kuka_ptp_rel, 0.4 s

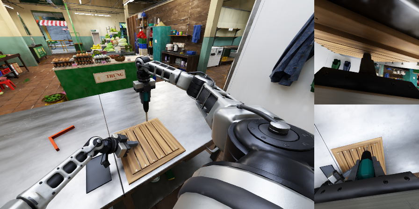R joints 79 54 -65 69 -102 102 -151, 519 -412 966, 0 0 -100, -30 -96 0, 32. L joints 60 -12 -86 45 -70 41 -66, 436 -252 799, -10 -80 -60, 99 -12 0, 0. Torso joints 391. Base. Head -47 33. Camera 101 -65 1285, 57 -61 -54, -73 -68 0

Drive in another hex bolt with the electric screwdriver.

R: PTP_REL {A1 0.14, A2 -3.40, A3 -0.36, A4 0.49, A5 -0.36, A6 0.06, A7 3.77}
R: GRIP(0.3)
L: PTP_REL {A1 0.01, A2 0.03, A3 -0.05, A4 0.11, A5 -0.04, A6 -0.06, A7 0.09}
L: GRIP(0.3)
